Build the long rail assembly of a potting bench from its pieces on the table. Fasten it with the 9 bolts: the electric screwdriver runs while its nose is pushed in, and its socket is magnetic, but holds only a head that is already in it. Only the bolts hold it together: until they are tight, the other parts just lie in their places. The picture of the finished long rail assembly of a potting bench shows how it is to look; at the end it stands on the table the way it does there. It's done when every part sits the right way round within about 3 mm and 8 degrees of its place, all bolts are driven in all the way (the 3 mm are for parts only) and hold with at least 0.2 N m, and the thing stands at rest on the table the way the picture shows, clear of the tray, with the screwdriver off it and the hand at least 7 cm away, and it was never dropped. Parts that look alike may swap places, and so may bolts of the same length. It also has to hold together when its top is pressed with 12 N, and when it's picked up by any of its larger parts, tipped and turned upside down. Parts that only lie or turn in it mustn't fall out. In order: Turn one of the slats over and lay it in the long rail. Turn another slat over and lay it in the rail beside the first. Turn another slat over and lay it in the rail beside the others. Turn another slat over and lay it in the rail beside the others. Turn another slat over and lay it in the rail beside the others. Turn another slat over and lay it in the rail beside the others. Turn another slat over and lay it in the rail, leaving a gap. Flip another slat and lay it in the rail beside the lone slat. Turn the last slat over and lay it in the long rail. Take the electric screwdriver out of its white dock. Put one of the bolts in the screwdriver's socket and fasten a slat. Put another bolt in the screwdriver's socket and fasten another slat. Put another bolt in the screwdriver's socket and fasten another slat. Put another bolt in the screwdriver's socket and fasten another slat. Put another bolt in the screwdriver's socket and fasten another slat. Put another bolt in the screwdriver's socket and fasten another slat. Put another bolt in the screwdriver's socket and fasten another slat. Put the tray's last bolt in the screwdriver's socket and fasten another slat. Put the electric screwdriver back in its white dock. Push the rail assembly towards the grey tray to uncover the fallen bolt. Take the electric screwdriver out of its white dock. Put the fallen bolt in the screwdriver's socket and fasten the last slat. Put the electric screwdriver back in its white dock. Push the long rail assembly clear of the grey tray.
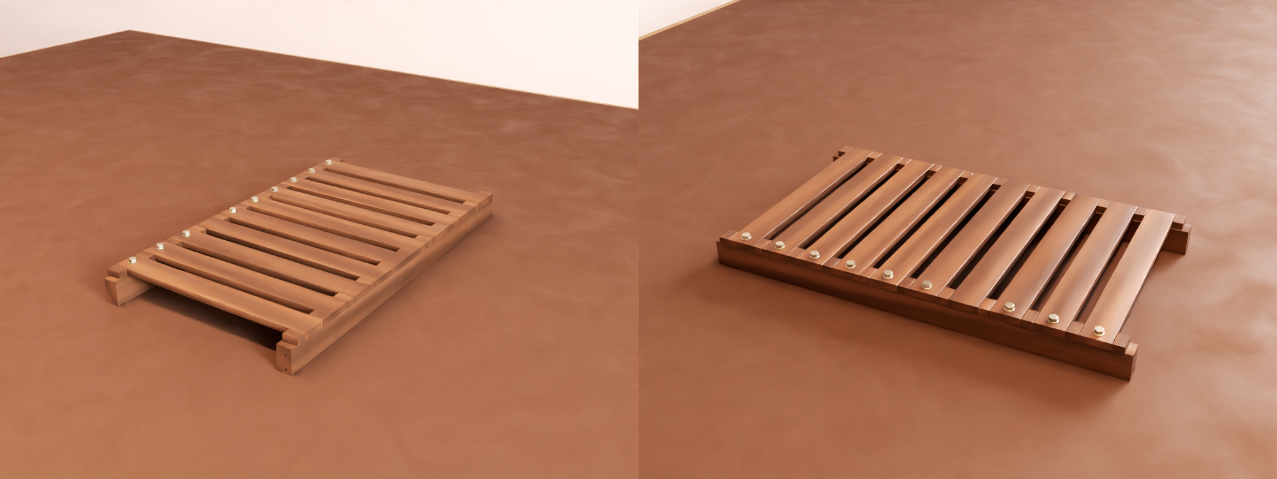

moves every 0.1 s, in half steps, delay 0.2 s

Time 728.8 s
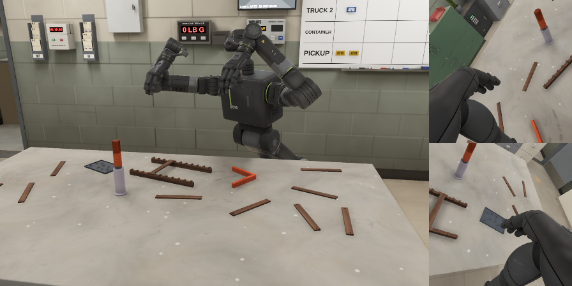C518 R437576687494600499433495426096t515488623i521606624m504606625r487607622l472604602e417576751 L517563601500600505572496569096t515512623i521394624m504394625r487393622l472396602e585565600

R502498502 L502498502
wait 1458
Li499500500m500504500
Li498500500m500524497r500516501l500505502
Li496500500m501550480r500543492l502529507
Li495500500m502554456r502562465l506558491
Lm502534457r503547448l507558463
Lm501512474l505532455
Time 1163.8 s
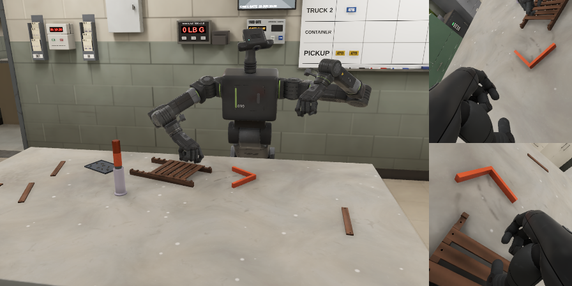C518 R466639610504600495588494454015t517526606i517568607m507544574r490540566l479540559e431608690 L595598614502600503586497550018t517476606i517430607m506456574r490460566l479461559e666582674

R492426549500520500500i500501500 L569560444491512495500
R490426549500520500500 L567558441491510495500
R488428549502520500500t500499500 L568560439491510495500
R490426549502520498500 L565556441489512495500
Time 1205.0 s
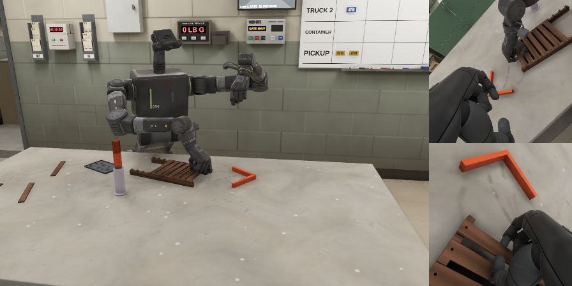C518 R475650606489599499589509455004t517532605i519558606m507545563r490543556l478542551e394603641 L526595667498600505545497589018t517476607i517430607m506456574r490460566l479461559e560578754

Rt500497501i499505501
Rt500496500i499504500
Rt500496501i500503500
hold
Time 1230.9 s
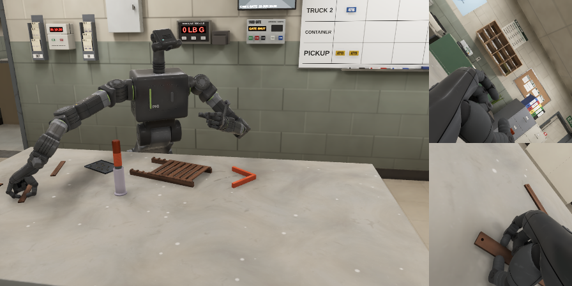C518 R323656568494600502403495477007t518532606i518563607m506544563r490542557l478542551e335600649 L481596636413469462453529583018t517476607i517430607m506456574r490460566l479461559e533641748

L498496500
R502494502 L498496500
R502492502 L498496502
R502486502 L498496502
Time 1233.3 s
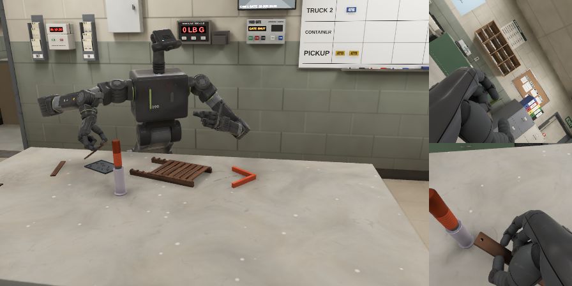C518 R389617602554582484451516414007t518531606i518563607m506545563r490543556l478542551e309590670 L475594633413468463453530583018t517476607i517430607m506456574r490460566l479461559e533641743

R592470543484470478500 L498500502
R594464541484470478500 L498498500
R592464541486472478500 L498496500
R590466541486472478500 L498496502
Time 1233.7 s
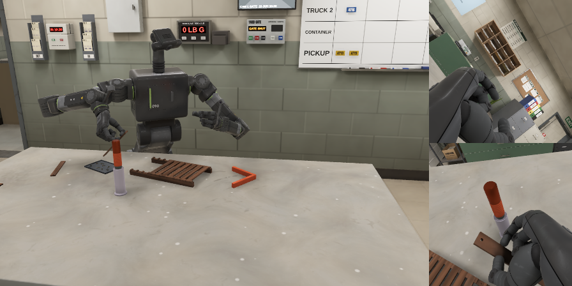C518 R407610610569571488472512405007t518531606i518563607m506545563r490543556l478542551e310590669 L474593632413468463453530583018t517476607i517430607m506456574r490460566l479461559e532641742

R590464541486472478500t500507497i501493497e525516473 L498496502
R590464543484472478500 L498496502
R590462543484472478500
R590462541484472478500 L500496502
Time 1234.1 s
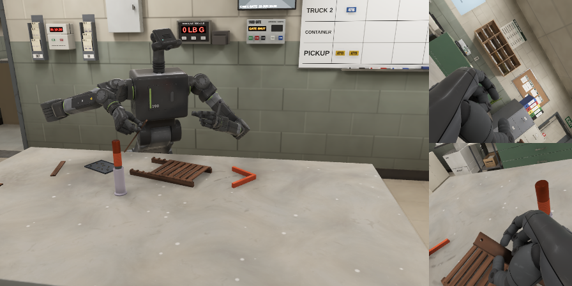C518 R425604619581559497493505400007t517532606i518563607m506545563r490543556l478542551e315594664 L473593632413468463453530583018t517476607i517430607m506456574r490460566l479461559e532640741

R588462541486472478500 L498498502
R590464541486472478500
R590464541484472478500e561526461 L498496502
R592466541484472478500
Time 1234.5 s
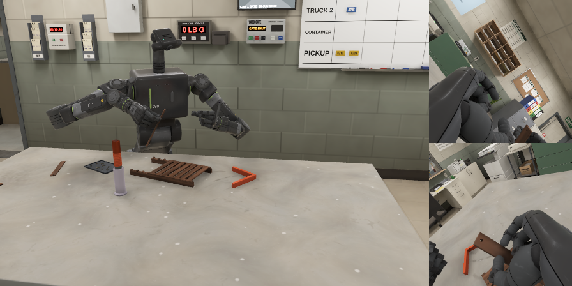C518 R443597627588546509513494401007t517532606i518563607m506545563r490543556l478542551e324600656 L473593632413468462453530583018t517476607i517430607m506456574r490460566l479461559e532640741

R590466539484472480500
R584464536486474480500 L500496502
R569470530490480485500 L498496502
R550476522491486487500
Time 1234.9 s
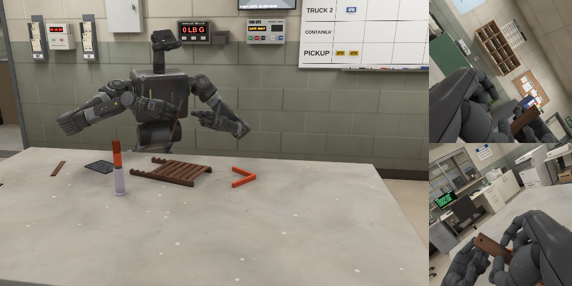C518 R462590634591535523531480407007t517532606i518563607m506545563r490543556l478542551e338605649 L473593632413468463453530583018t517476607i517430607m506456574r490460566l479461559e533640740

R525486511495492493500 L498496502
hold
hold
R498498502
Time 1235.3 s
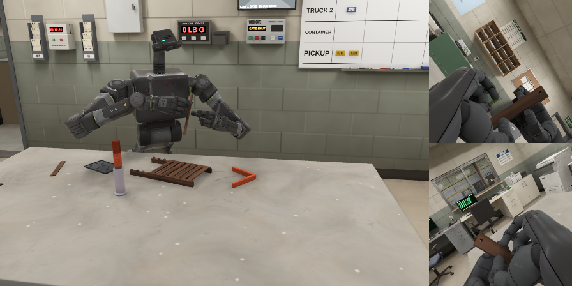C518 R471587638591529530538473412007t517531606i518563607m506545563r490543556l478542551e348607645 L473593632413468463453530583018t517476607i517430607m506456574r490460566l479461559e533640740

hold
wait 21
L494498499498502500500
L485494494496504502500
Rt500508496 L479492489496506502500
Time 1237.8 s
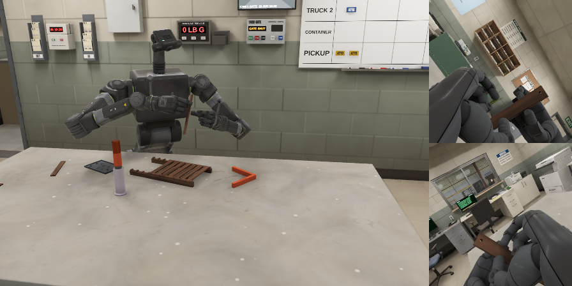C518 R470587638591529530538473411007t517531606i518563607m506545563r490543556l478542551e348607645 L473593632413468463453530583018t517476607i517430607m506456574r490460566l479461559e533640740

L477492487496506502500
L477492489498506502500
L479492491
L483492494
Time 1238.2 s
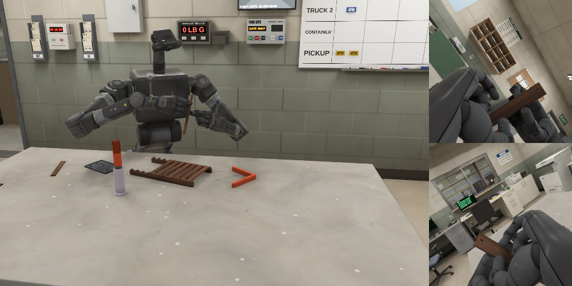C518 R470587638591529530538473411007t517532606i518563607m506545563r490543556l478542551e348607645 L469592630412466467456532584018t517476607i517430607m506456574r490460566l479461559e529642736

L488494497
L492496499
hold
hold
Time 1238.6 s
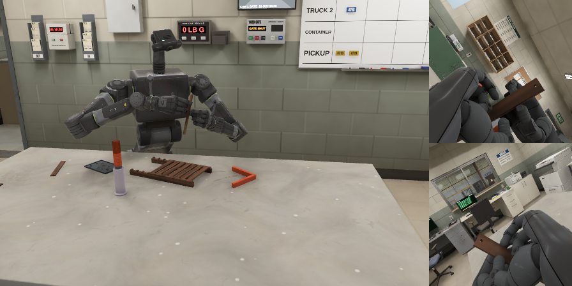C518 R470587638591529530538473411007t517532606i518563607m506545563r490543556l478542551e348607645 L465590628412465468457532585018t517476607i517430607m506456574r490460566l479461559e528642733

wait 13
Rt501507497
hold
hold
Lt501495500i501504501
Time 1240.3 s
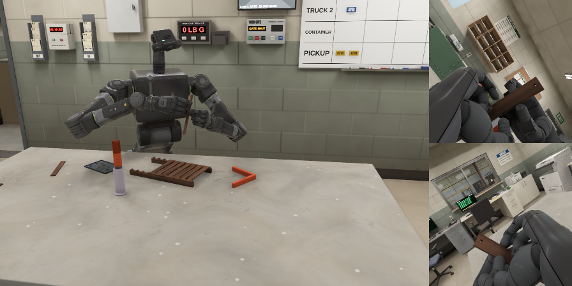C518 R470587638591529530538473411007t517532606i518563607m506545563r490543556l478542551e348607645 L465590628412465468457531585018t517476607i517430607m506456574r490460566l479461559e528642733

hold
Li501505500
Li500505500
Lt500499500i500505500
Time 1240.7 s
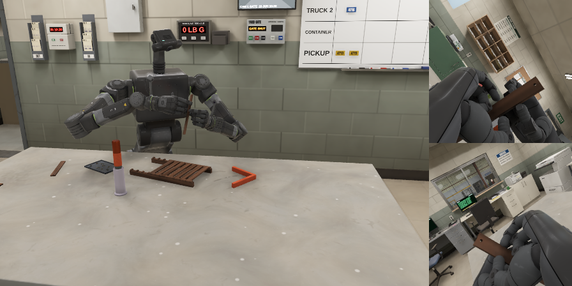C518 R470587638591529530538473411007t517532606i518563607m506545563r490543556l478542551e348607645 L465590628412465468457531585013t517473607i518433608m506456574r490460566l479461559e528642733

Lt500498500i500505500
Lt500497500i500500499
Lt500500499i501502499
Lt500498498i501504498m500500498r500500498l500500499
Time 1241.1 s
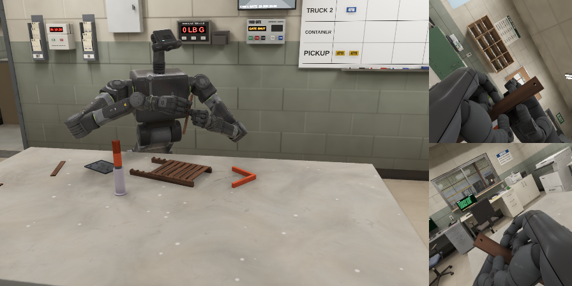C518 R470587638591529530538473411007t517532606i518563607m506545563r490543556l478542551e348607645 L465590628412465468457531585009t518471607i518438609m506456574r490460566l479461559e528642733

Lt500496497i501507497m500500497r500500497l501500497
Lm500500497
Lt501495498i501507497m500500497r500500497l501499497
Lm500500497r500500497l501500497
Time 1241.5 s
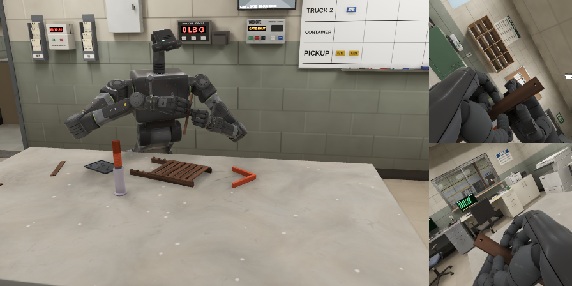C518 R470587638591529530538473411007t517532606i518563607m506545563r490543556l478542551e348607645 L465590628412465468457531585008t518470606i518438608m507456572r490460564l479461558e528642733

Lt500496499m500500497l500500498
Lm500500497r500499497l500500498
Lt500496498m500500497l500500498
Lm500500497r500499497l500499498
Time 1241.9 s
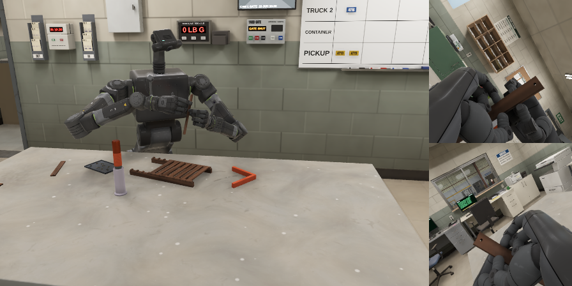C518 R470587638591529530538473411007t517532606i518563607m506545563r490543556l478542551e348607645 L465590628412465468457531585007t518469606i518438608m507456568r490460561l479461555e528642733

Lm500500497
Lm500499498r500499498l500499499
Lm500499498l500499499
Lr500499499
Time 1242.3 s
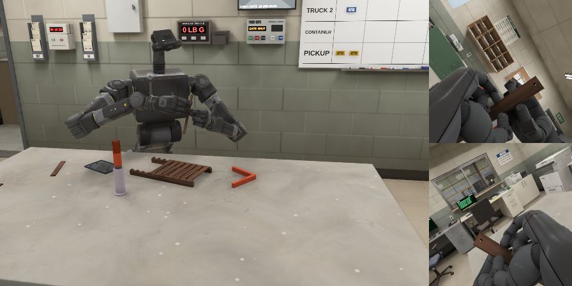C518 R470587638591529530538473411007t517532606i518563607m506545563r490543556l478542551e348607645 L465590628412465468457532585007t518469606i518438608m507456564r490459557l479460552e528642733

Lr500499499l500499499
hold
hold
hold
hold
hold
hold
hold
hold
hold
hold
Rt500508496
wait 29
Rt500506497i501495498
Rt500502499i500498499
Rt500499500i500501500
Rt500498500
Rt500497500i500502500
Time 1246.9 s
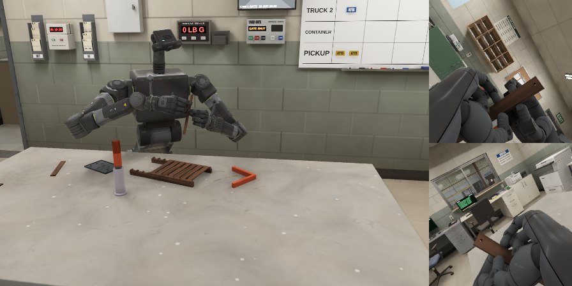C518 R470587638591529530538473411007t517532606i518563608m506545563r490543556l478542551e348607645 L465590628412465468457532585007t518469606i518438608m507455563r490457556l478458551e528642733

Rt500497500i500503500
Rt499494501i499506500m500499503r500499502l500499501
Rm500500506r500497503l500500503
Rt500496500m500500506r500498506l500499504
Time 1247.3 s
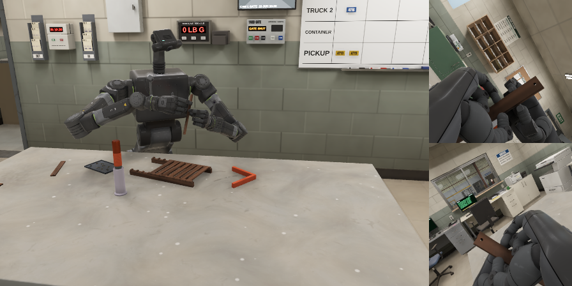C518 R470587638591529530538473411011t517529606i518565608m506545563r490543556l478542551e348607645 L465590628412465468457531585007t518469606i518438608m507455563r490457556l478458551e528642733

Rm500500506r500499504l501497504
R498498502m500499505l501498505
R484492498m500499504r500500502 L505500505
R471486493r500500502e467474506 L509502507
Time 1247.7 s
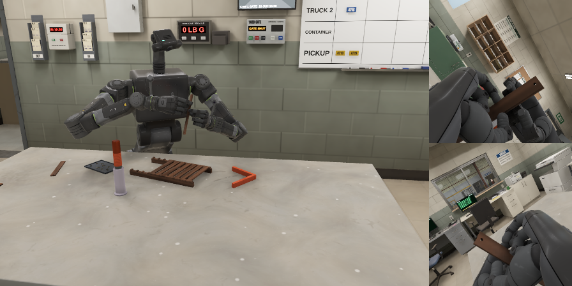C518 R470587638591529530538473411018t517524607i517570608m506544570r490540561l478540555e348607645 L465590628412465468457531585007t518469606i518438608m507455563r490457556l478458551e528642733

R461482489r500500502l500500502 L511502507
R461486489r500500502 L509502507
R467496492498496502500r500500502 L507504505496504496500
R474504497494494503500r500500502 L504506502493508489500
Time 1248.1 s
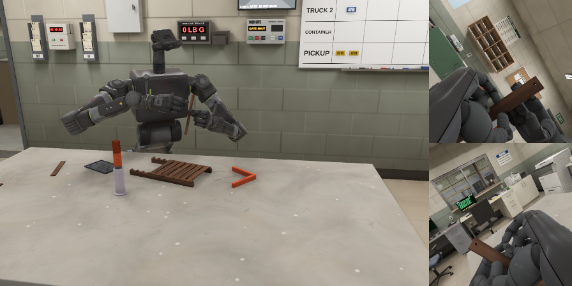C518 R465585636591529530538473411018t517524606i517570608m506543574r490540563l479539559e342603646 L467591629412465468457532585007t518469606i518438608m507455563r490457556l478458551e528642734

R468514496491490505500 L502510500490512481500
R458520495487488507500 L502514502487516476500e487504488
R449522492485486508500 L502514504485520472500
R446524494483484510500 L500516504485520472500
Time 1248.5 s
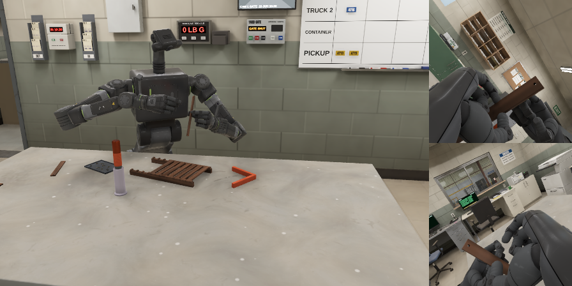C518 R458586634589532533542471414018t517524606i517570608m506543574r490540566l479539560e335598648 L468593629408471474464538585007t518469606i518438608m507455563r490457556l478458551e527643734

R444524495480482512500 L500514502483520470500
R444524497480482512500 L500516502485520472500
R446522498483482510500 L500514502485520472500
R446520498483482510500 L500514504485520472500
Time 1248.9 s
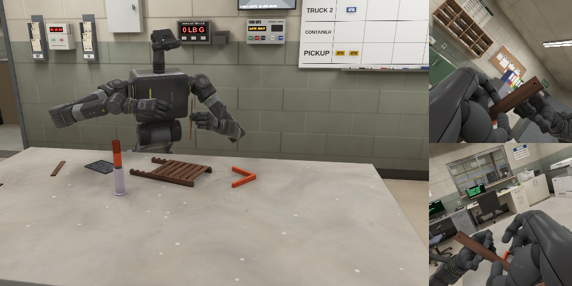C518 R446592631583542537553465423018t517524606i517570608m506543574r490540566l479539560e327599653 L468598630401489490485553584007t518469606i518438608m507455563r490457556l478458551e526642730

R446520496481482510500 L500514504485520472500
R444522495481482510500 L502516502485520470500
R444524495483482510500 L500516502483520470500
R444524497482482512500 L498514502483520470500
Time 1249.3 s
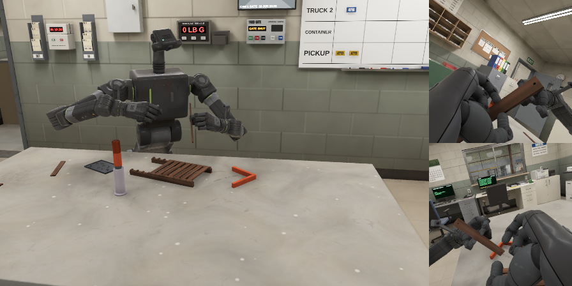C518 R434597629574553541564459435018t517524606i517570608m506543574r490540566l479539560e323602658 L468603631400508504508562578007t518469606i518438608m507455563r490457556l478458551e527637724

R446526498482482512500e485492510 L498514504485520472500
R448526498483482510500 L497514506485520472500
R446524498483482510500 L497518506485520470500
R444522495481484510500 L497516506485520470500
